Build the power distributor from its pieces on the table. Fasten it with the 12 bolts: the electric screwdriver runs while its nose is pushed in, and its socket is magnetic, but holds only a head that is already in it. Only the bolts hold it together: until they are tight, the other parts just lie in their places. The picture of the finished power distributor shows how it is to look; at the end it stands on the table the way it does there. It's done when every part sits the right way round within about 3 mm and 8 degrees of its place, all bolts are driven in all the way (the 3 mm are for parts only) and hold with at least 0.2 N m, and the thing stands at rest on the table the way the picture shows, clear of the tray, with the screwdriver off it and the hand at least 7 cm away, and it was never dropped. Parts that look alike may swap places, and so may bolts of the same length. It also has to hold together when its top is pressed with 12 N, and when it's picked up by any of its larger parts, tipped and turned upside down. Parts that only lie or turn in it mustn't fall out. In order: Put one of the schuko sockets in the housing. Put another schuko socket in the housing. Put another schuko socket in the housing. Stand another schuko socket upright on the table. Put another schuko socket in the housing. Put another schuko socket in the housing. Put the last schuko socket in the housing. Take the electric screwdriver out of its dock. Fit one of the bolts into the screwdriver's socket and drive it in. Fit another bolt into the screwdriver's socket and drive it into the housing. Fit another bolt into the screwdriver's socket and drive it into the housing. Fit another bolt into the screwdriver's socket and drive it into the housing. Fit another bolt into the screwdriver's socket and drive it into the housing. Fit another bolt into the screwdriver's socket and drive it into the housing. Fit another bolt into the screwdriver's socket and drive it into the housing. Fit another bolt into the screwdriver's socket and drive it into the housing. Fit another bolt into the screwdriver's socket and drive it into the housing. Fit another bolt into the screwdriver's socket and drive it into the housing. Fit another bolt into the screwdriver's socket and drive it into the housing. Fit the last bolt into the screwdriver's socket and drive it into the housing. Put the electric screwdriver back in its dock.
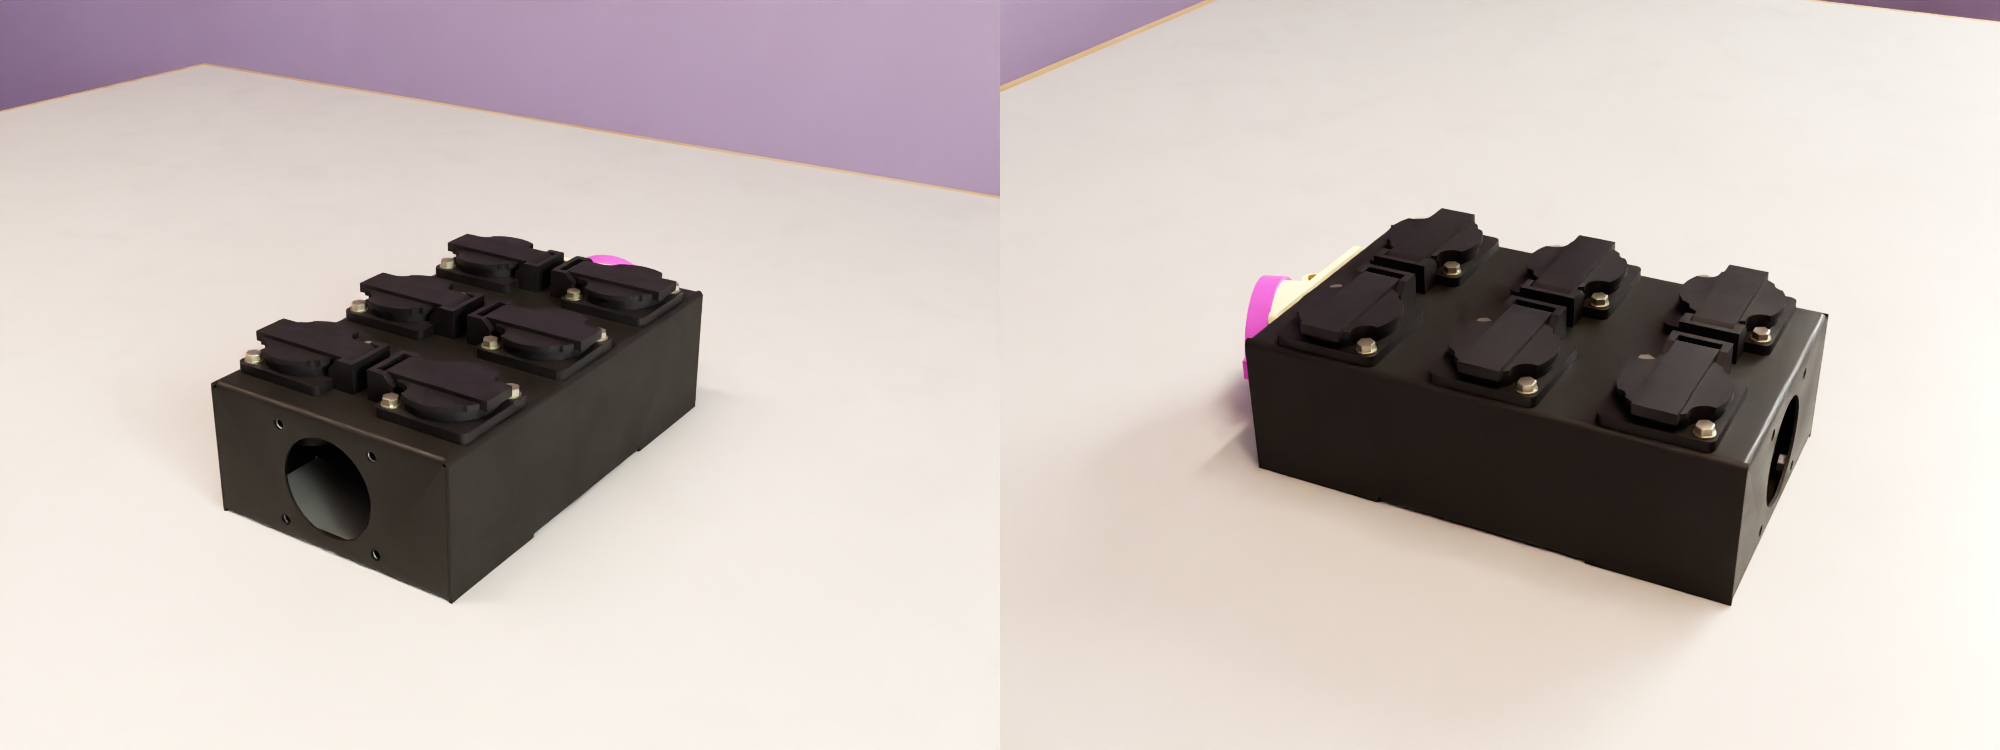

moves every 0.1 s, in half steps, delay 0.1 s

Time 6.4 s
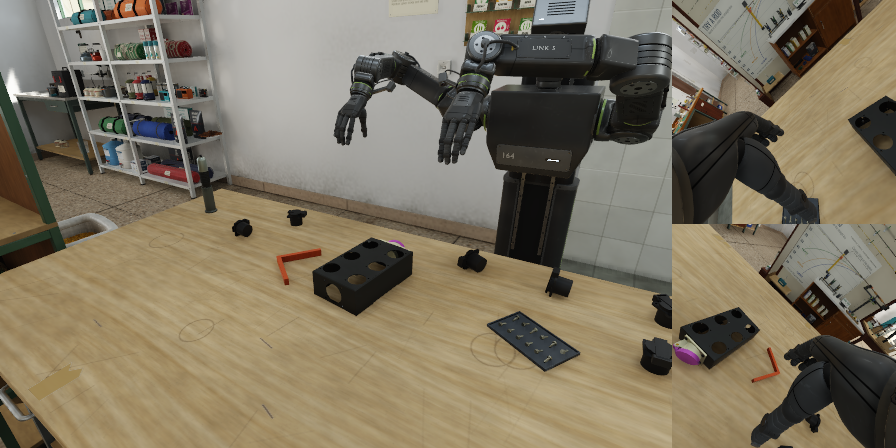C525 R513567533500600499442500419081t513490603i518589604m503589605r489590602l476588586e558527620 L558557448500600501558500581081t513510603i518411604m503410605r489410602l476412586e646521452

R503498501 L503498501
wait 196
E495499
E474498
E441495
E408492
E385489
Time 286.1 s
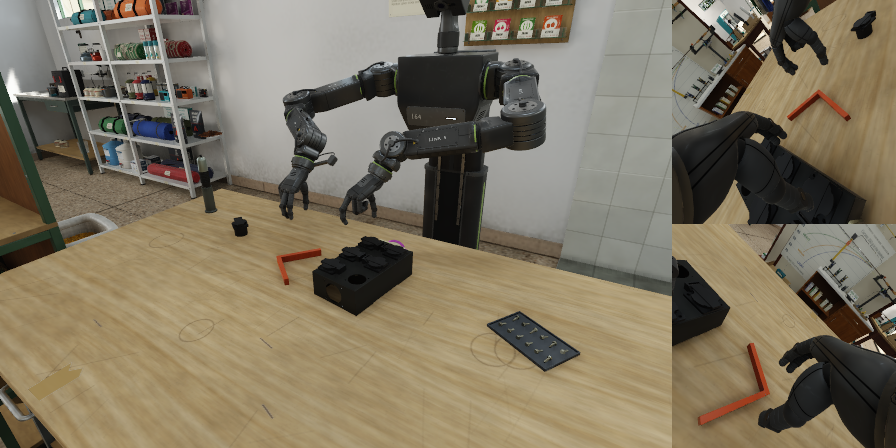C525 R469609505499600499441499419058t512504605i520574606m506574605r492534556l482532550e470552598 L512609489500600500594500533071t513502604i520419605m506419606r492466555l482467550e606551478

hold
hold
hold
hold
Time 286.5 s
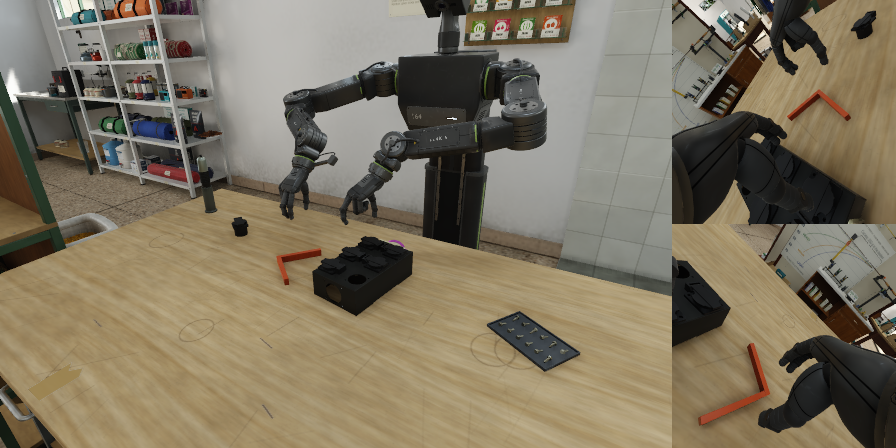C525 R469609505499600499441499419058t512504605i520574606m506574605r492534556l482532550e470552598 L512609489500600500594500533071t513502604i520419605m506419606r492466555l482467550e606551478

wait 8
Ri500501500m500502500
R493500510500504500500t500499500
R476502525500508500500
R448502545500516500500t500497500i500503500m500503500
R425504564500522500500
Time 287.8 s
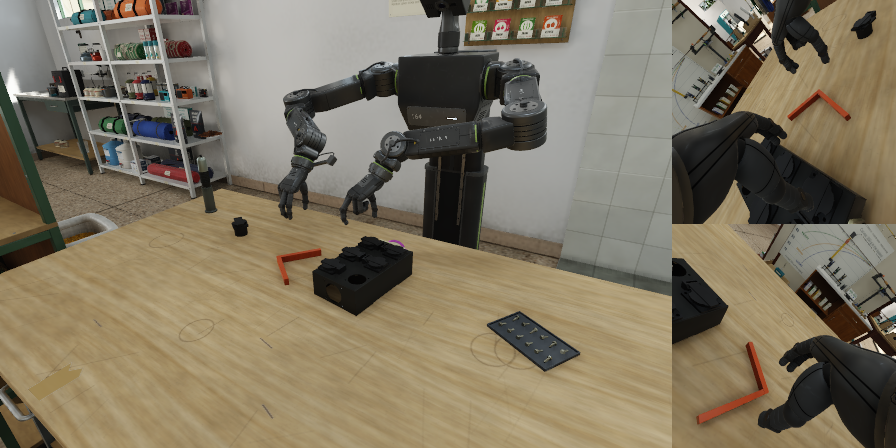C525 R467610507500600499439499421060t512503605i520575606m506575605r492534556l482532550e469552601 L512609489500600500594500533071t513502604i520419605m506419606r492466555l482467550e606551478

R410506577500528500500
R403510585500530500500
R401512589500530500500e497488561
R398510591501530502500
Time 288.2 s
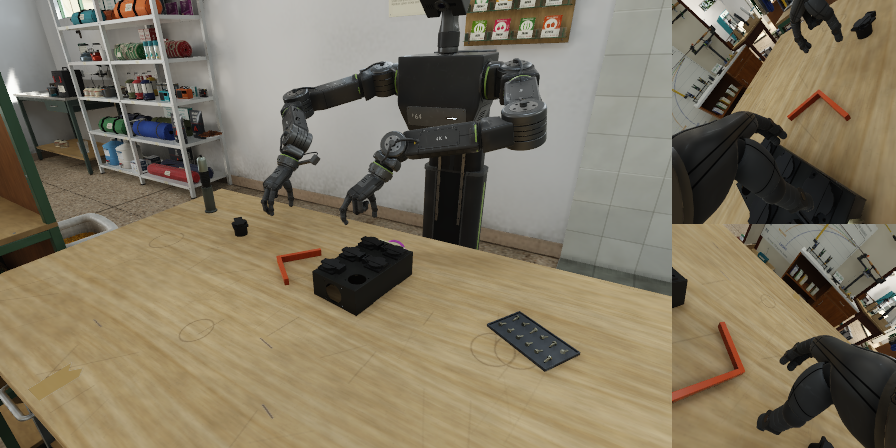C525 R452611520500600499428499431064t512501605i520578606m506578605r492534556l482532550e468551612 L512609489500600500594500533071t513502604i520419605m506419606r492466555l482467550e606551478

R399506593501530502500
R399504593501532502500
R401506591500532500500
R401510589500532500500
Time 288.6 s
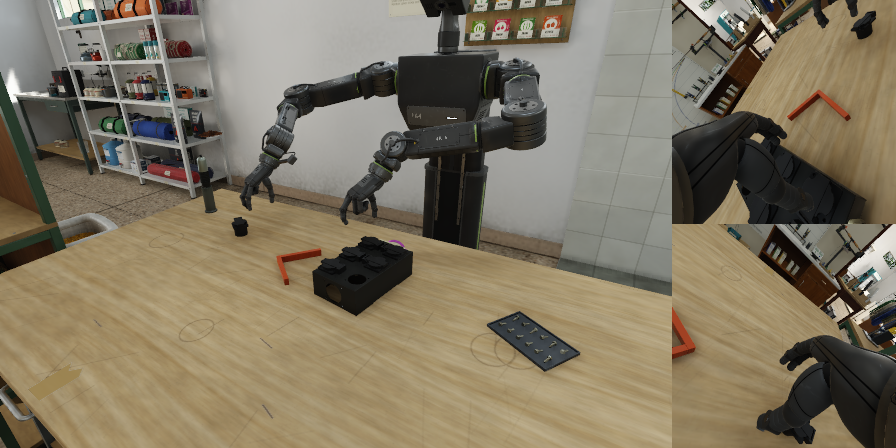C525 R434613535500600500416500445064t512501605i520578606m506578605r492534556l482532550e469549621 L512609489500600500594500533071t513502604i520419605m506419606r492466555l482467550e606551478

R406512582500530503500
R415514574500526503500
R437522556501520502500e500500503
R465532533
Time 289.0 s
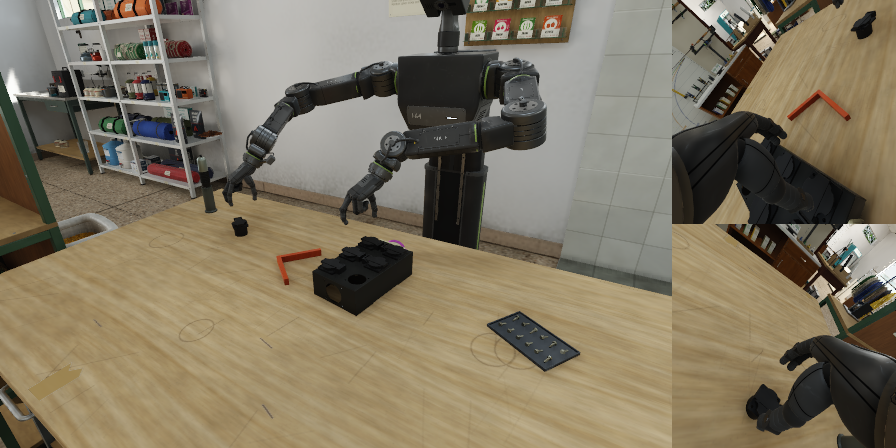C525 R418615549500600499408499460064t512501605i520578606m506578605r492534556l482532550e469549625 L512609489500600500594500533071t513502604i520419605m506419606r492466555l482467550e607551478

R488530514
R500518503
hold
hold
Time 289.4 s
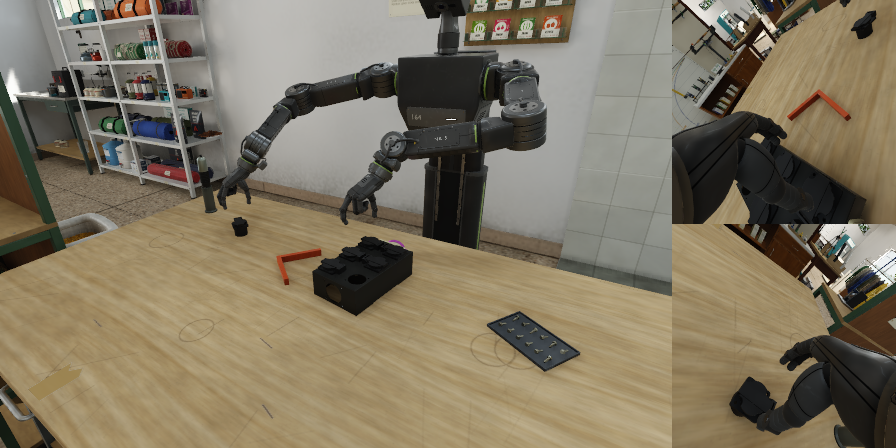C525 R415620551500600500407500463064t512501605i520578606m506578605r492534556l482532550e469550624 L512609489500600500594500533071t513502604i520419605m506419606r492466555l482467550e607552478

hold
hold
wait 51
R501510502
R501526502498500501500
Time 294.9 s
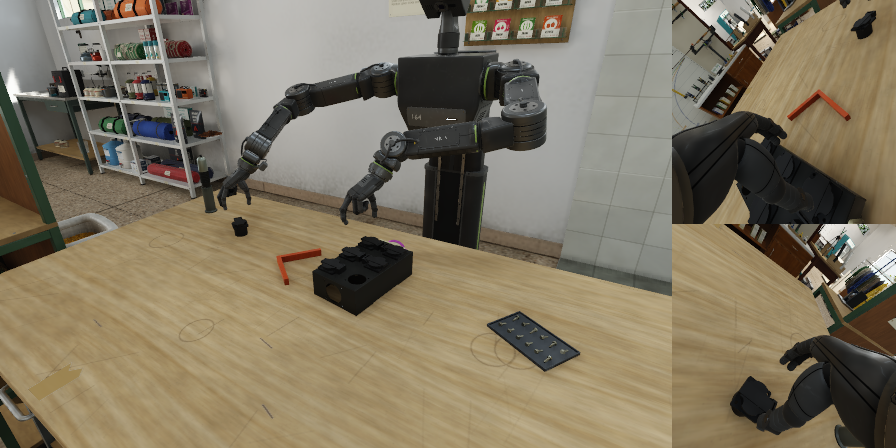C525 R415621551499600500407500463064t512501605i520578606m506578605r492534556l482532550e469550624 L512609489500600500594500533071t513502604i520419605m506419606r492466555l482467550e607552478

R502544503
R501554504
R502554503
R503548500
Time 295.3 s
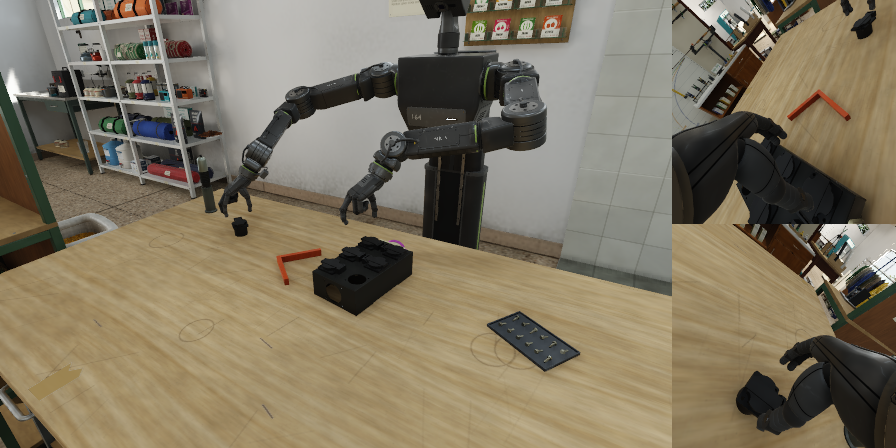C525 R415630552499600499407499463064t512501605i520578606m506578605r492534556l482532550e469554622 L512609489500600500594500533071t513502604i520419605m506419606r492466555l482467550e607552478

R503540500
R506534501
R504522502
hold
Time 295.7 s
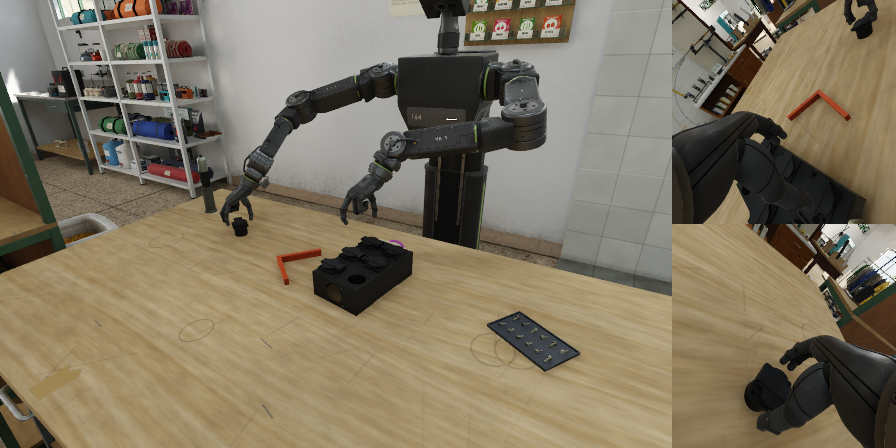C525 R415635552499600499407499463064t512501605i520578606m506578605r492534556l482532550e470557620 L512609489500600500594500533071t513502604i520419605m506419606r492466555l482467550e607552478

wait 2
Rt500501500i500499500m500498500
Rt500505500i500496500m500495500
hold
Rt500505500i500496500m500495500
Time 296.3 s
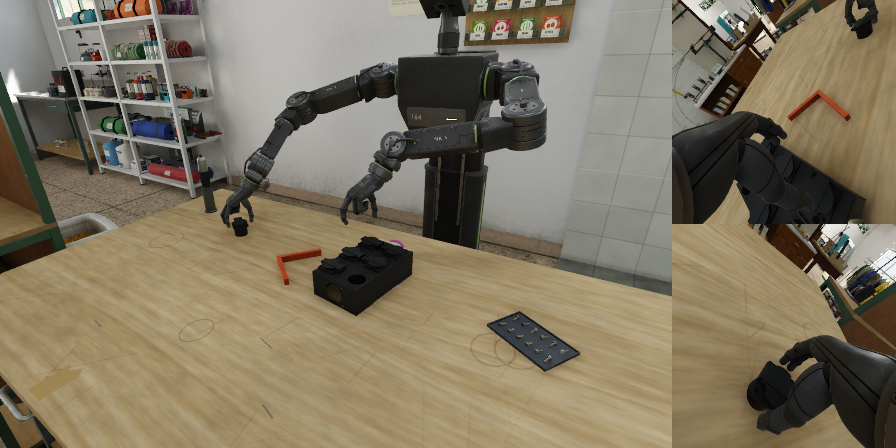C525 R415636552499600499407499463057t512504605i520575606m506574605r492534556l482532550e470557620 L512609489500600500594500533071t513502604i520419605m506419606r492466555l482467550e607552478

Rt500504500i500496500m500495500
Rt500504500i500496500m500495500
Rt500504500i500496500m500495500
Rt500504500i500496500m500495500
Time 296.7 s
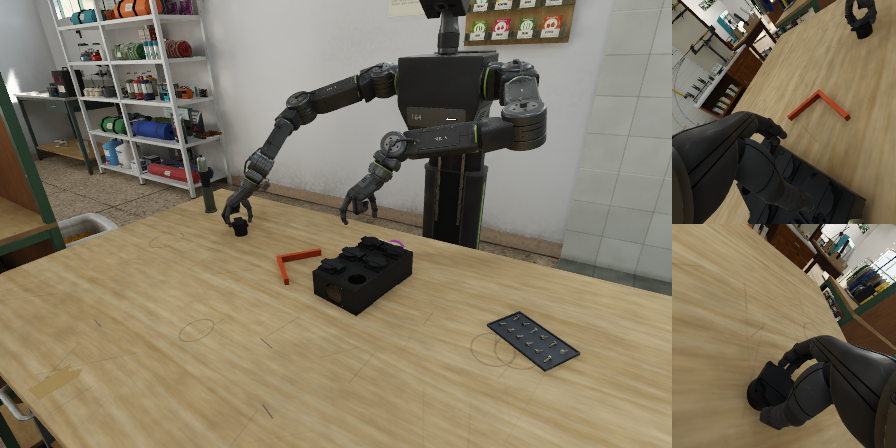C525 R415636552499600499407499463049t513508605i520571606m506569605r492534556l482532550e470557620 L512609489500600500594500533071t513502604i520419605m506419606r492466555l482467550e607552478

Rt500504500i500495500m499500500
Rt500499500i500495500
Rt500501500i499499500m500499500
Rt501510499i499496499m500494499r500500499l500501499
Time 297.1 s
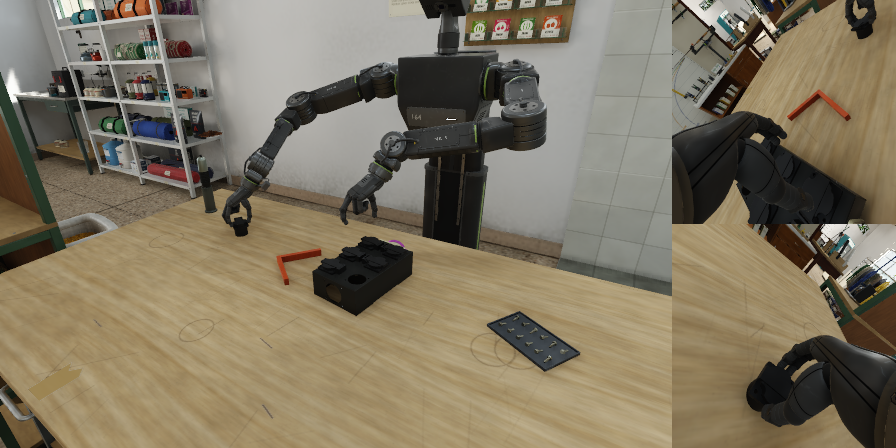C525 R415636552499600499407499463046t513510605i520567606m505568605r492534556l482532550e470557620 L512609489500600500594500533071t513502604i520419605m506419606r492466555l482467550e607552478

Rt501519497i499492499m500491498r500500497l500500498
Rt502522496i499490499m500490498
Ri499490499m500490498l501500498
Rt501521496i499487498m500488498r500500498l501500498
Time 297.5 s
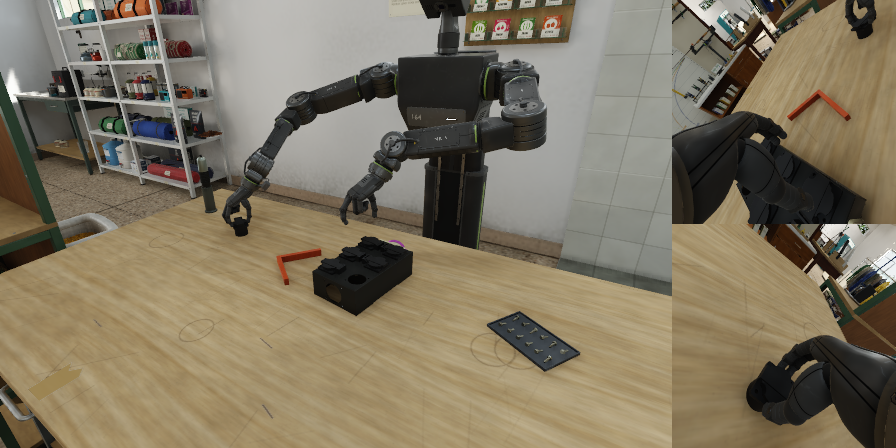C525 R415636552499600499407499463041t513513604i520567605m505567605r492534553l482533548e470557620 L512609489500600500594500533071t513502604i520419605m506419606r492466555l482467550e607552478

Rr500500498
Rr500500498l500500498
Ri499488498r500500498l500500498
Rr500500498
